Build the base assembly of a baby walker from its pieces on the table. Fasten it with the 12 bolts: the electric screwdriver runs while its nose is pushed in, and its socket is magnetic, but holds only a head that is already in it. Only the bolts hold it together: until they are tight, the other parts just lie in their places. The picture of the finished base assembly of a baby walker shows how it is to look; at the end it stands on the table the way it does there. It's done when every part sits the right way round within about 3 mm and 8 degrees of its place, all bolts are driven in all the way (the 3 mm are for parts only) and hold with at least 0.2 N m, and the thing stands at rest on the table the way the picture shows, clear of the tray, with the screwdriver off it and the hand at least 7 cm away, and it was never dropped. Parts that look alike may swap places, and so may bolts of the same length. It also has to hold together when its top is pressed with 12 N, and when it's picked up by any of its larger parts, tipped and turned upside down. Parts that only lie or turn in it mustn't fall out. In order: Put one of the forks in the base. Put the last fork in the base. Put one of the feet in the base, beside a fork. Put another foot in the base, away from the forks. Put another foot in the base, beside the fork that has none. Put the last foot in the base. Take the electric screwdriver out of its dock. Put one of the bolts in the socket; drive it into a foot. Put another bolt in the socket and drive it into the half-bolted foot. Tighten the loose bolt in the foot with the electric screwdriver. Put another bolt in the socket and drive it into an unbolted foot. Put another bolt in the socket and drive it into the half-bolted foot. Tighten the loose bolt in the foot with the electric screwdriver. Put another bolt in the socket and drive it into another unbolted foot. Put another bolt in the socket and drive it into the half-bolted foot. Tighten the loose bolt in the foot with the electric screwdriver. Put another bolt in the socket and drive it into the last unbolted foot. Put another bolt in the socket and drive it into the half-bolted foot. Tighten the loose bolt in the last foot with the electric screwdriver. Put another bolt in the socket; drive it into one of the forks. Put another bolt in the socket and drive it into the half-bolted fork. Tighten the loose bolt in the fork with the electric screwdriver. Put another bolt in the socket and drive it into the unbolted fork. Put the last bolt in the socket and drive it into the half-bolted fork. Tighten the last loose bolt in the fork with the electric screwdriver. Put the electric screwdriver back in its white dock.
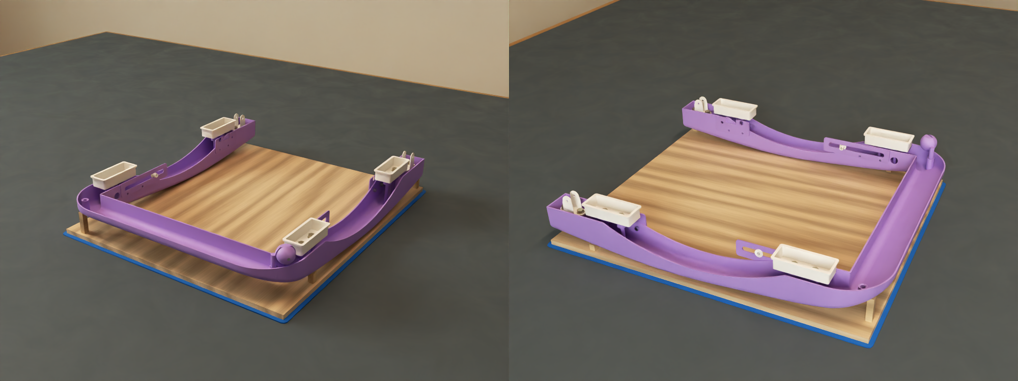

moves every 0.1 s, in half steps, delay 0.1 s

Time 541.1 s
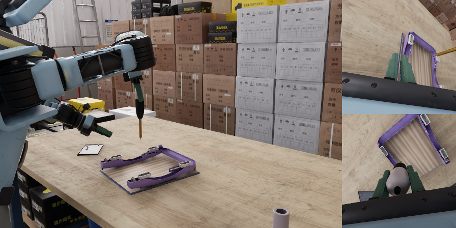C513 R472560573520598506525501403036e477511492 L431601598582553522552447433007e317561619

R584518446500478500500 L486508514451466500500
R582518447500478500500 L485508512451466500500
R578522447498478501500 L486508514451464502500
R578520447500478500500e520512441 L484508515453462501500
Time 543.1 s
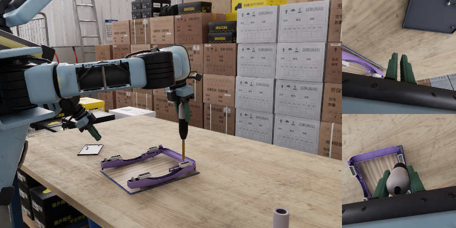C513 R510573549517598512557500418036e488519466 L414610613548586516490487599007e312572613

L484508515472446504500e505506496
L482506513474446504500
L483506513474446504500
L483508513474446506500
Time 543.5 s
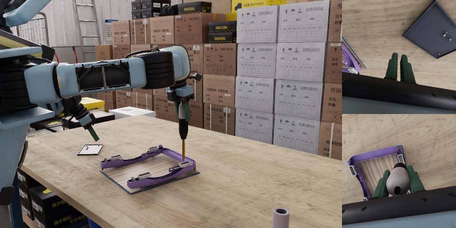C513 R510573549517598512557500418036e488519466 L411612616540591515452507587007e313574611

L484508515476444505500
L486508514479444506500
L486506514481444505500
L485504512482444505500
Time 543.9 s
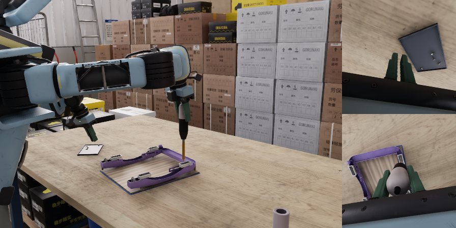C513 R510573549517598512557500418036e488519466 L407613619530595513420518558007e315577609

L483508513483442506500
L484508515483442506500
L484506515485442506500
L484506515488442507500e513508495
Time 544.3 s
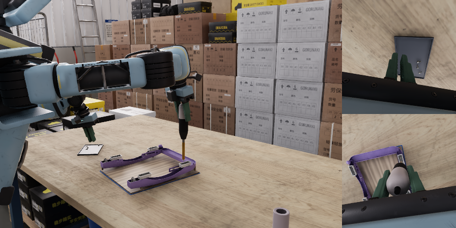C513 R510573549517598512557500418036e488519466 L404615622521597511403519516007e318580607

L484506515488440507500
L484506515490440508500
L483506513490442508500
L483508513492442507500
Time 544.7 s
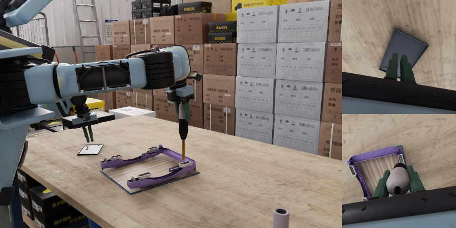C513 R510573549517598512557500418036e488519466 L401616625512599510404514476007e321582606

L484506515495440508500e513504495
L484506515495440508500e507488512
L485504516497440508500e501472525
L482506515499440509500e499470526
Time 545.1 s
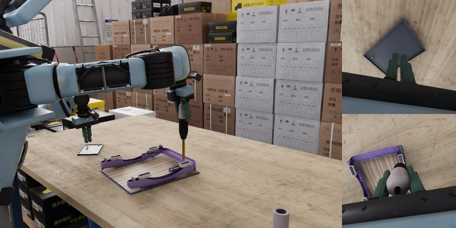C513 R510573549517598512557500418036e488520466 L397618628501600507428505431007e323580607

L484506515499440509500
L483508513499440509500
L483508513500442511500
L485510512502444510500e515504494
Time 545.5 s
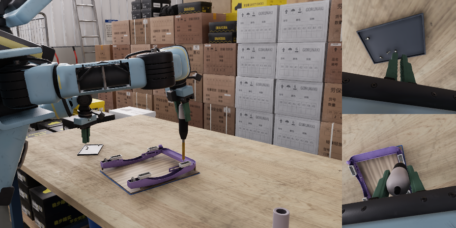C513 R510573549517598512557500418036e488519466 L393619631491600504465501406007e326580607

L486512509501450508500
L490520506500464506500
L495524504500480504500
L499514503
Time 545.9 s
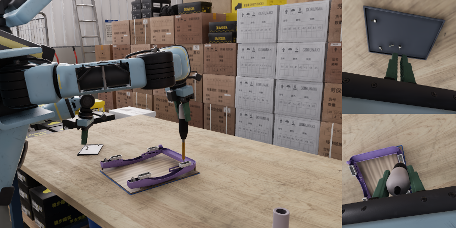C513 R510573549517598512557500418036e488519466 L391623633484599500497499400007e328581606

hold
hold
hold
hold
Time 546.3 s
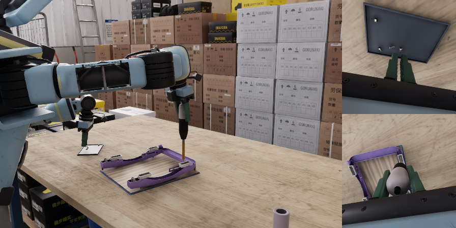C513 R510573549517598512557500418036e488519466 L391624633484599500498500400007e328581606

hold
hold
hold
hold
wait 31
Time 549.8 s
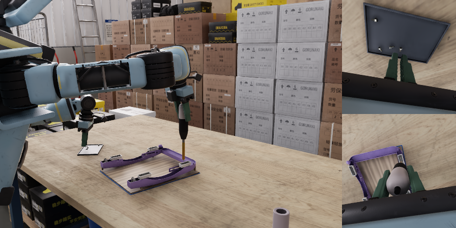C513 R510573549517598512557500418036e488519466 L391624633484599500498500400007e328581606

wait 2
R499502498 L499502498500496500500
R498510494 L497508497500488500500
R498518494 L497514497500486500500
R499516496 L499516498500488500500
R500510500 L500514500500490500500
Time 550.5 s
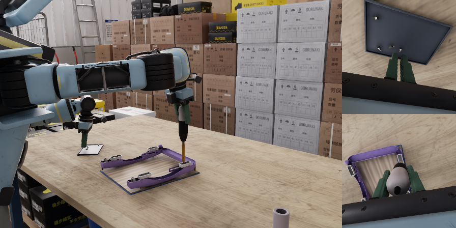C513 R510576549517598512557500418036e488521465 L390626633484599499506500400007e328582605

R500506500 L497512499
L497510499
L500506500
R500498500 L501504502
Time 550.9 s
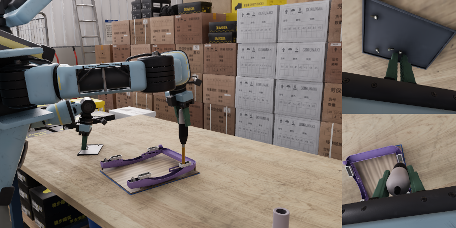C513 R510578549517598512557500418036e488522466 L390628633484599498509499400007e328583604

hold
hold
L500502500502500499492
hold
